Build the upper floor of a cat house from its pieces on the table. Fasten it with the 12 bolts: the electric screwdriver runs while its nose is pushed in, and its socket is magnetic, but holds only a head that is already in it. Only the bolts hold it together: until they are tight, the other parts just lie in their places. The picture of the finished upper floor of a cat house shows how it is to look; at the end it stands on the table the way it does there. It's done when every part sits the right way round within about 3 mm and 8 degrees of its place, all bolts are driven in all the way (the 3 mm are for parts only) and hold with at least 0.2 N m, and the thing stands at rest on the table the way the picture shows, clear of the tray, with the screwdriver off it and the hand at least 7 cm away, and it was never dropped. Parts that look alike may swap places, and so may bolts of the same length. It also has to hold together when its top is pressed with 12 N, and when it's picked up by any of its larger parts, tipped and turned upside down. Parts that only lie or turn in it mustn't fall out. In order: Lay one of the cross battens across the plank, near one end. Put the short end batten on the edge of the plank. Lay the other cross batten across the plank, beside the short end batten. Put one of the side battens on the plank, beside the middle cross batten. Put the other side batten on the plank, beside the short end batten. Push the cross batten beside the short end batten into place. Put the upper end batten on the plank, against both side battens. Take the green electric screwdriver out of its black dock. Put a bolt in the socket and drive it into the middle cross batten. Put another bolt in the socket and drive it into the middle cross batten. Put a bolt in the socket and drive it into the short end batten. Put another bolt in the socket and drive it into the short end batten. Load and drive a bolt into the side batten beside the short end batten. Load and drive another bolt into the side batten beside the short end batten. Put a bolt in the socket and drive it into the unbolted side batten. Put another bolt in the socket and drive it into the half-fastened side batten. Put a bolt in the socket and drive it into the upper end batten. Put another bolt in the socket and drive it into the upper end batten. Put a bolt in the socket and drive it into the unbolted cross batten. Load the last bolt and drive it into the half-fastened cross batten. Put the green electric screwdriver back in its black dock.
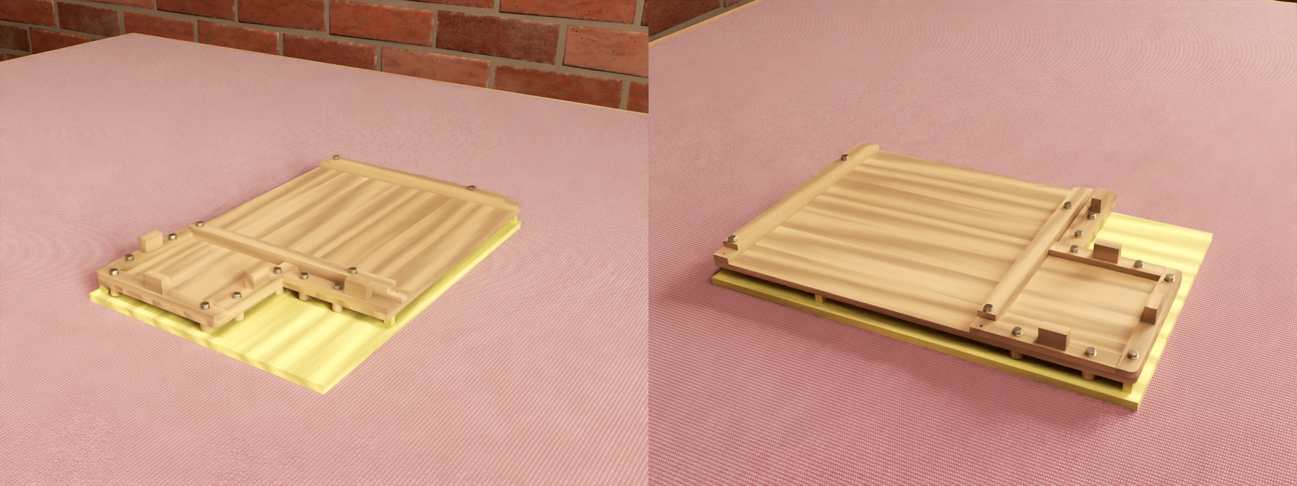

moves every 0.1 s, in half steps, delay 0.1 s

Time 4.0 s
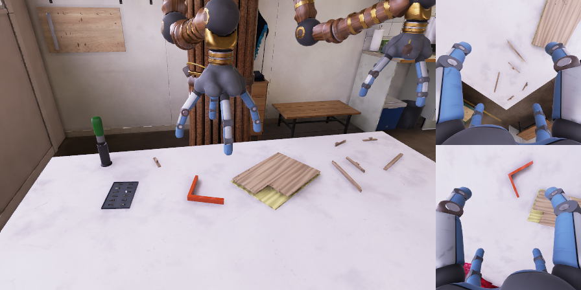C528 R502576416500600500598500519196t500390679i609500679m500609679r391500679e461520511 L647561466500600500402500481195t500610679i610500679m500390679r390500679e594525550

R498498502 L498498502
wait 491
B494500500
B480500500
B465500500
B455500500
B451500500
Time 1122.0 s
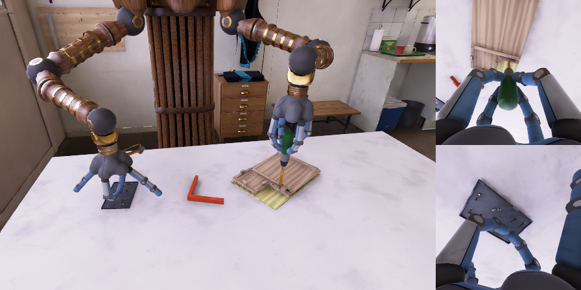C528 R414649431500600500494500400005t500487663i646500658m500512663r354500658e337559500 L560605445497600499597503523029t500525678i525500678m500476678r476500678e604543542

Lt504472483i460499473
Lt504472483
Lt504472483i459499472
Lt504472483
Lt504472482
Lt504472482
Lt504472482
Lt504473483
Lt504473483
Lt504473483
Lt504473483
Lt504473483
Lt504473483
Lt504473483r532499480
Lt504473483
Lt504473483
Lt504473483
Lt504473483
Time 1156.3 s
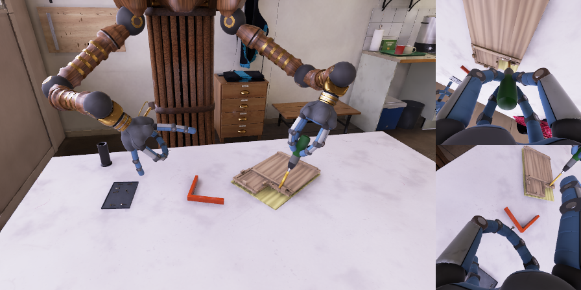C528 R458619456569568524518516403000t500493662i633500668m500507662r367500668e337578513 L575613453459589480588544518029t500525678i526500678m501476678r477500677e605575568

R571472547503500431500e536596577 L505484508497500506500t504472482i458501471
R575470546503504429500e540584572 L497468508t504472482e508484497
R577470544501508432500e546576570 L487454507t504472482i458501472
R567472539500510440500 L475438507t504472482
R550476531501508454500e567572563 L459428508t504472482
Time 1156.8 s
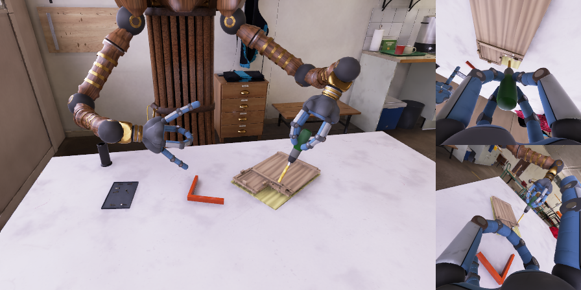C528 R480608468596514522522504403000t500493662i633500668m500507662r367500668e346603533 L574605455455587478586548517029t500525678i526500678m501476678r477500677e607575571

R526480517501504474500 L443418512t504472482
R509484509501502488500 L431416513502500500500t504472482e505470473
R502490504 L421428514504502498500t504472482
R500494502 L415440517506504497500t504472482
R498496502 L416448519508502497500t504472482i458501471e495468456
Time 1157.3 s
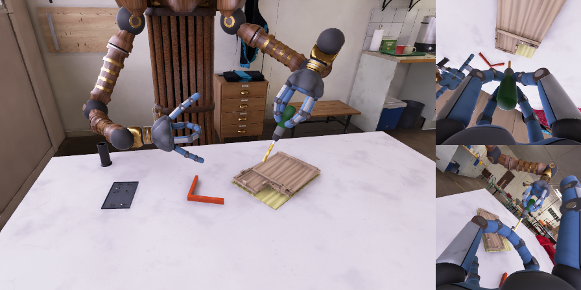C528 R485603471598496520520500402000t500493662i633500668m500507662r367500668e356613542 L558587458457588480587547518029t500525678i526500679m501476678r477500677e608568565

L414452519510502495500t504472482
L410456522509502493500t504472482r530499481
L404456520507502493500t504472482e488452447
L401456519507502493500t504472482e496428446
L403456516507502493500t504472482e487428439
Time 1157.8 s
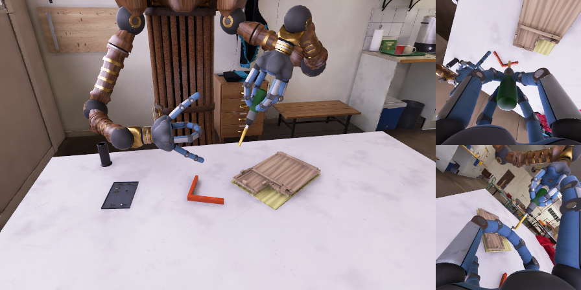C528 R485603471598496520520500402000t500493662i633500668m500507662r367500668e356613542 L531573463463592488590539520029t500525678i526501679m501476678r477500677e606557553

L403454514507502493500t504472482
L403452514507500491500t504472482
L405456516505500491500t504472482e456448430
L412460519503500492500t504472482i457500470e461438440
L422462522503500492500t504472482e469422451
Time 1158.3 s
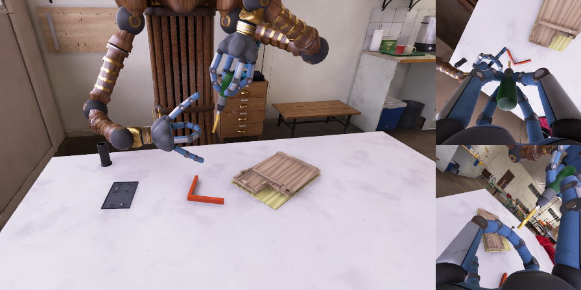C528 R485603471598496520520500402000t500493662i633500668m500507662r367500668e356613542 L505562467471596494593529522029t500525678i526501678m501476678r477500677e599540534

L436468521503500494500t504472483i458500471e472432461
L455476513502502496500t504472482
L475488507t504472482
Lt504472482
L500496504t504472482i458501470
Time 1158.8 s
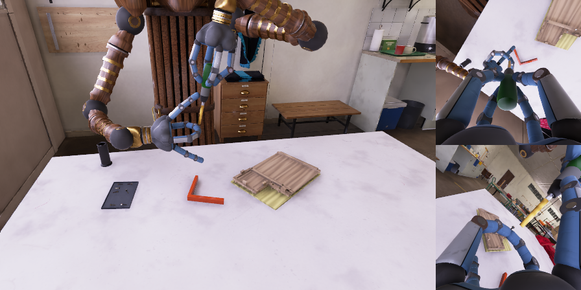C528 R485603471598496520520500402000t500493662i633500668m500507662r367500668e356613542 L492556471477597495595524522029t500525678i525500678m501476678r477500677e591526524

Lt504472482
Lt504472482
Lt504472482
Lt504472483
Lt504472483
Lt504472482
Lt504472482
Lt504472482
Lt504472483r530499482
Lt504472483
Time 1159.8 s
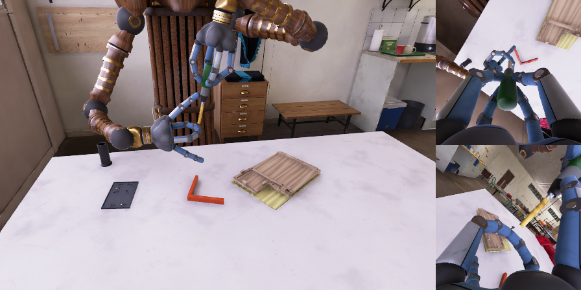C528 R485603471598496520520500402000t500493662i633500668m500507662r367500668e356613542 L492556471476597496595524522029t500525678i525500678m501476678r477500677e591526524

Lt504472482
Lt504472482i457500469
Lt504472482
Lt504472482i458501470
Lt504472482r530498481
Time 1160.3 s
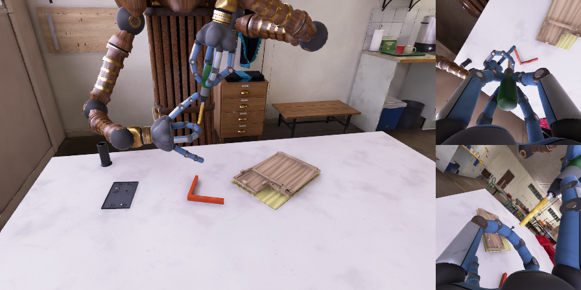C528 R485603471598496520520500402000t500493662i633500668m500507662r367500668e356613542 L492556471476597496595524522029t500525678i525500678m500476678r476501678e591526524

Lt504472482
Lt504472482
Lt504472482
Lt504472482
Lt504472482
Lt504472482
Lt504472482
Lt504472482
Lt504472482
Lt504472482
Lt504472482m500539471
Lt504472482
Lt504472482
Lt504472482
Lt504472482
Lt504472483m500539472
Lt504472483
Lt504472482
Lt504472482
Lt504472483i458502471
Lt504472483
Lt504472483
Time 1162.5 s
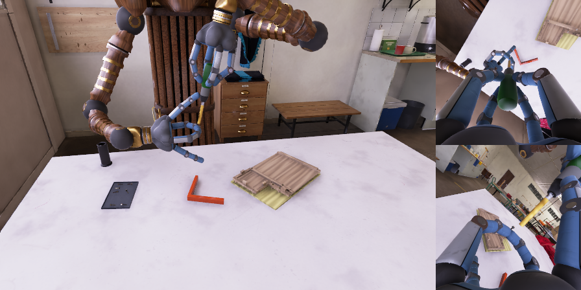C528 R485603471598496520520500402000t500493662i633500668m500507662r367500668e356613543 L492556471476597496595524522029t500525678i525500678m500476678r476500678e591526524

Lt504472482m500539472r530498481
Lt504472482
Lt504472482i459501471
Lt504472482
Lt504472482
Lt504472482i458501471
Lt504472482
Lt504472482
Lt504472482i459501471
Lt504472482
Lt504472482
Lt504472482i458501471
Lt504472483
Lt504472482
Lt504472482i459501471
Lt504472482
Lt504472482
Lt504472483i458501471
Lt504472483
Lt504472482
Lt504472482
Lt504472482
R498496500 Lt504472482
R498494496498500502500 Lt504472482
R495492494496500504500 Lt504472482i459501471
R496490496 Lt504472482
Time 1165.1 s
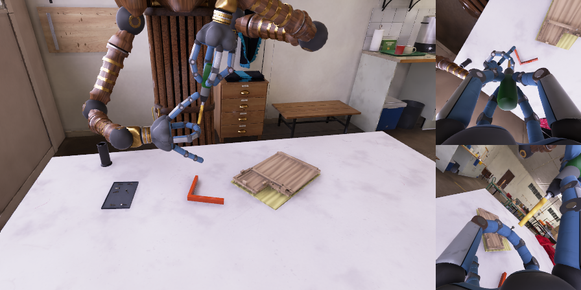C528 R485603471598496520520500402000t500493662i633500668m500507662r367500668e355612542 L492556471476597496595524522029t500525678i525501678m501476678r476500678e591526524

R498490496498500502500 Lt504472482
R498492498498500504500 Lt504472482i458501471
R498494500 Lt504472482
R500494502 Lt504472482
R500492502 Lt504472482
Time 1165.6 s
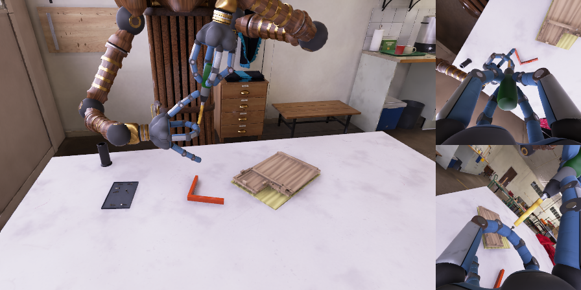C528 R484601469598500520520499402000t500493662i633500668m500507662r367500668e353610539 L492556471476597496595524522029t500525678i525501678m501476678r476500678e591526524

R500492502 Lt504472482i459501471
R500492502 Lt504472482
R500492502 L500496502500496500500t504472482
R500494502 L500498502504474502500t504472482
R500494504 L500498504510446503500t504472482e502494502
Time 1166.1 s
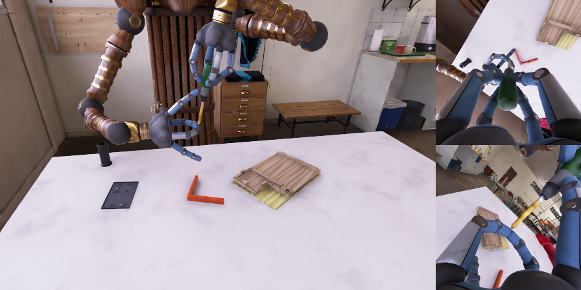C528 R484600469598500520520499402000t500493662i633500668m500507662r367500668e353610539 L492556471476597495594524523029t500525678i525501678m501476678r476500678e591526524

R502494504 L500498504517428504500t504472482
L500496502517418504500t504472482e504488502
R502496502e501500494 L502498502517414504500t504472482i458501470
L502496504519412506500t504472483i458501471
R500494504 L500494504519412506500t504472483
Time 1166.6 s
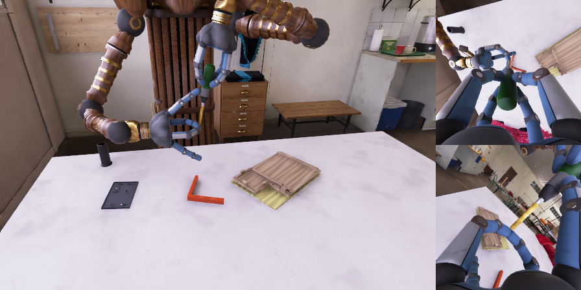C528 R485599469598500520520499402000t500493662i633500668m500507662r367500668e353611538 L492556471478597493556519581029t500525678i525501678m501476678r476500678e593522525

R500498504 L500500504519414506500t504472483
L500496502517420506500t504472482
R500496502 L498498504513436505500t504472482i458500470e500488500
R500496502m500498498 L498498504506468501500t504472483
L500498502494524499500t504472482r529499482
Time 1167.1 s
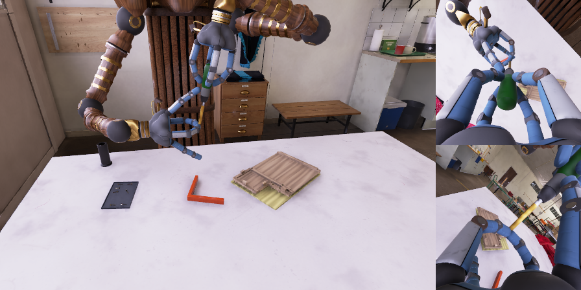C528 R485598469598500520520499402000t500493662i633500668m500507662r367500668e353610538 L492556471479597492487505599029t500525678i525501679m501476678r477500677e593520526

L500498502486570498500t504472482
L500498502482586498500t504472482e498518498
Re502496496 L500498502479588496500t504472483
L500496502481588496500t504472482
L498496502481588496500t504472483
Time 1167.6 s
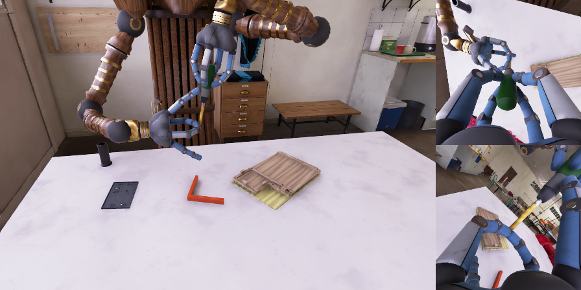C528 R485598469598501520520499402000t500493662i633500668m500507662r367500668e352611537 L492557471477597492530514594029t500525678i525500679m501476678r477500677e593522526

R502500504 L496502502481588496500t504472483
R500496502 L498498502481586496500t504472483
L500498504481586496500t504472483e493508495
R500498504e504498498 L500498504486566498500t504472483
L500496504498502500500t504472483
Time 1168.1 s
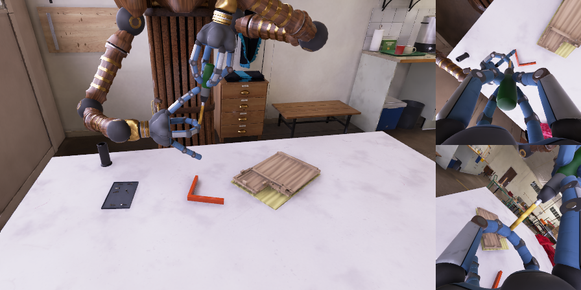C528 R485598469598500520520499402000t500493662i633500668m500507662r367500668e352610538 L492556471476597496593524527029t500525678i525500678m501476678r476500677e591526524

R500498502 L500498504506460503500t504472483
L500500502502486502500t504472483
Rt500500501 L500496500496520498500t504472483
R498498502m501497498 L500496502496518498500t504472483
Lt504472483
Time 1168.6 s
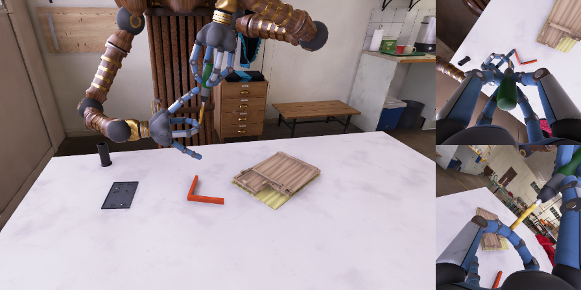C528 R485598469598500520520499402000t500493662i633500668m500507662r367500668e353609538 L492556471477597495594524525029t500525678i525500678m501476678r476500678e591526524

Rt500501499m500498499 Lt504472482
Lt504472483
Lt504472483
R500500502 Lt504472482
R500504502 Lt504472482
R500508502 Lt504472482i457501469
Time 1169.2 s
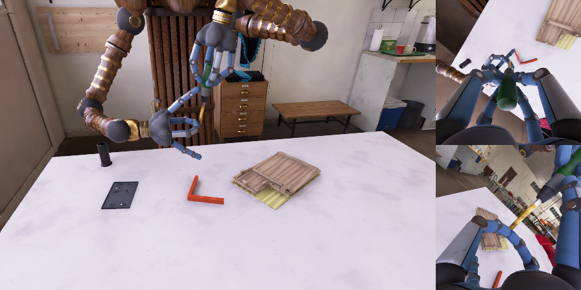C528 R484598469598500520520499402000t500493662i633500668m500507662r367500668e353609538 L492556471477597495595524522029t500525678i525500678m501476678r476500678e591526524

R498508502 Lt504472482
R498506502 Lt504472483i458501470
Lt504472483
R500500502 Lt504472483
Lt504472482
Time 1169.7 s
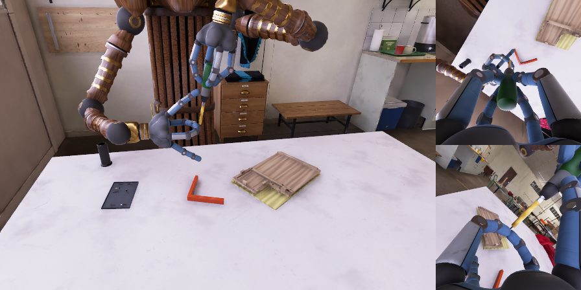C528 R484600469598500520520499402000t500493662i633500668m500507662r367500668e353610539 L492556471477597495595524522029t500525678i525500678m501476678r476500678e591526524

Lt504472482i457500469
Lt504472482
Lt504472483i458500470
Lt504472483
Lt504472483i457501469
Lt504472483
Lt504472482
Lt504472483i458500470
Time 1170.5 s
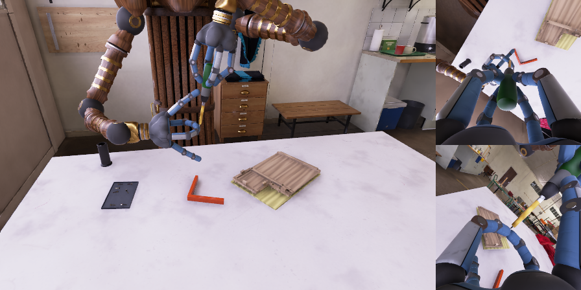C528 R484600469598500520520499402000t500493662i633500668m500507662r367500668e353610539 L492556471477597495595524522029t500525678i525500678m501476678r476500678e591526524

Lt504472483
Lt504472483i457500469
Lt504472483
Lt504472482
Lt504472482
Lt504473483
Rm500498498 Lt504473483
Lt504472483
Lt504472483
Lt504472483
Lt504473482
Lt504473482
Lt504472483
Lt504473483
Lt504473483
Lt504473483
Lt504473483
Lt504473483
Lt504473483
Lt504473483
Lt504473483
Lt504473483
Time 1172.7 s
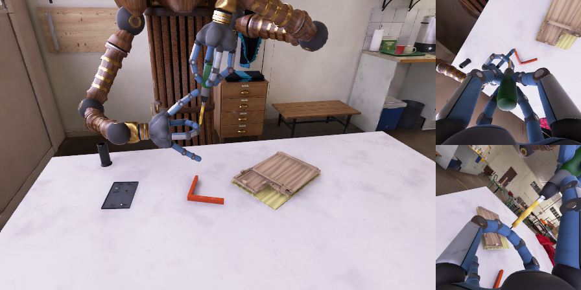C528 R484600469598500520520499402000t500493662i633500668m500507662r367500668e353610539 L492556471477597495595524522029t500525678i525500678m501476678r476500678e591526524

Lt504473483
Lt504473483
Lt504473483
Lt504473483
Lt504473483r529499483
Lt504473483
Lt504473483
Lt504473483i457501468r529499482
Lt504473483
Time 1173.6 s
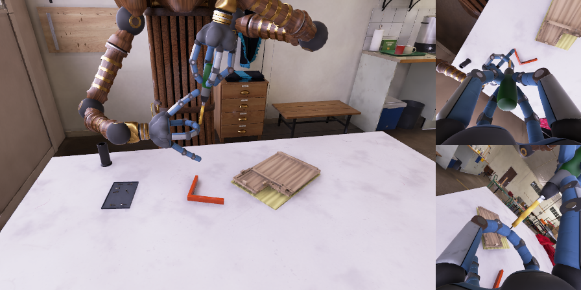C528 R484600469598500520520499402000t500493662i633500668m500507662r367500668e353610539 L492556471477597495595524522029t500525678i525500678m500476678r476500678e591526524

Lt504473483i457501469
Lt504473483
Lt504473483
Lt504473483m501539472
Lt504473483
Lt504473483
Lt504473483i458501469
Lt504473483
Lt504473483
Lt504473483
Lt504473483
Lt504473483
Lt504473483
Lt504473483
Lt504473483
Rt500502499 Lt504473483
Lt504473483
Lt504473483
Lt504473483
Lt504473483
Lt504473483
Lt504473483
Lt504473483
Lt504473483
Lt504473483
Lt504473483
Lt504473483
Lt504473483
Lt504473483
Lt504473483i457500469
Lt504473483
Lt504473483
Lt504473483
Lt504473484
Lt504473484
Lt504473484
Lt504473483
Lt504473483
Lt504473483
L500498502500500502500t504473483
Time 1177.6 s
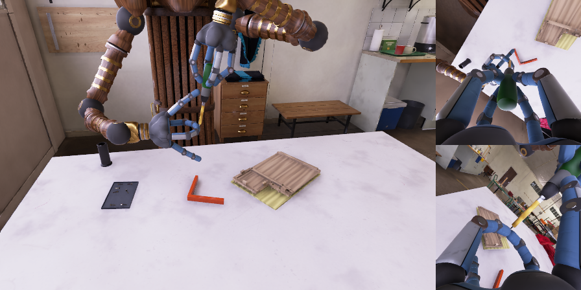C528 R484600469598500520520499402000t500493663i633500668m500508662r367500668e353610539 L492556471477597495595524522029t500525678i525500678m501476678r476500678e591526524

Lt504473483
Rm500498499 Lt504473483
Lt504473483
Lt504473483
Lt504473483
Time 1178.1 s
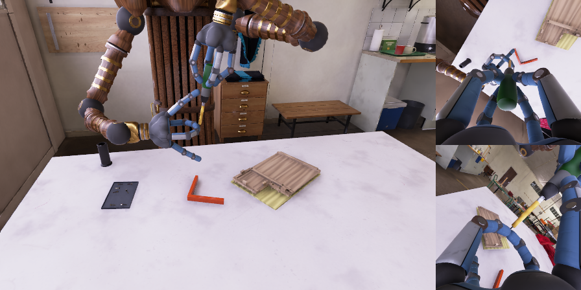C528 R484600469598500520520499402000t500493663i633500668m500508662r367500668e353610539 L492556471476597495594524522029t500525678i525500678m501476678r476500678e591526525

Lt504473483
Lt504473483
Lt504473483
Lt504473483
Lt504473484
Lt504473484
Lt504473483
Lt504473483
Lt504473483
Lt504473484
Lt504473484
Lt504473484
Lt504473483
Lt504473483
Lt504473483
Lt504473483
Lt504473484i457501469
Lt504473484
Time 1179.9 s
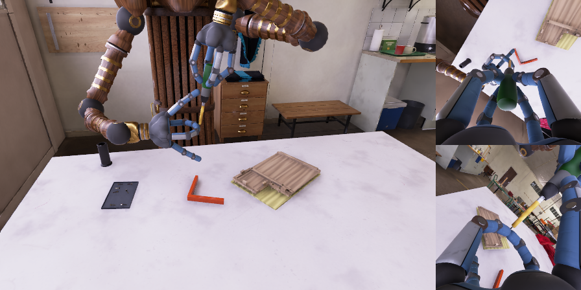C528 R484600469598500520520499402000t500493663i633500668m500508662r367500668e353610539 L492556471476597495594524522029t500525678i525500678m501476678r476500678e591526525

Rt500501499m500499499 Lt504473483
Rt500499500m500501500 Lt504473483
Lt504473483
Rt500498500m500502500 Lt504473483
Rt500497500m500503500 Lt504473483
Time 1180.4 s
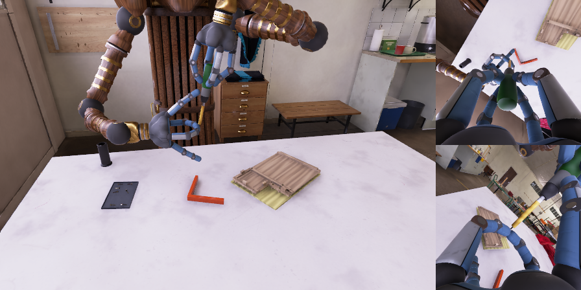C528 R484600469598500520520499402000t500492662i633500668m500508662r367500668e353610539 L492556471476597495594524522029t500525678i525500678m501476678r476500678e591526525

Rt500497500m500503500 Lt504473483
Lt504473483
Lt504473483
Rt500499500i502500498r498500498 Lt504473483
R498498502i507500494r493500494 Lt504473483
R496498500i510500492r490500492 Lt504473483
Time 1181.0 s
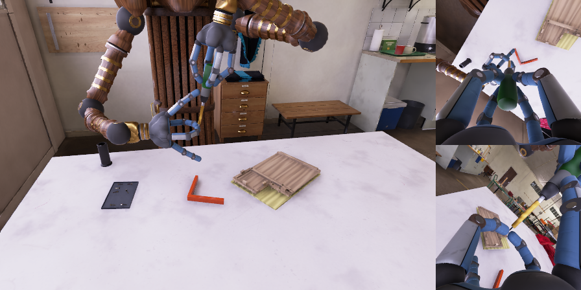C528 R484600469598500520520499402003t500489662i633500668m500512662r367500668e353610539 L492556471476597495594524522029t500525678i525501678m501476678r476500678e591526525

R492498501r490500493 Lt504473483
R482498500i505500496r493500495 Lt504473483
R470500497i504500497 Lt504473483
R455504493498500504500r499500499e475486497 Lt504473483
R442508486497498512500i502500498 L502498502500500498500t504473483
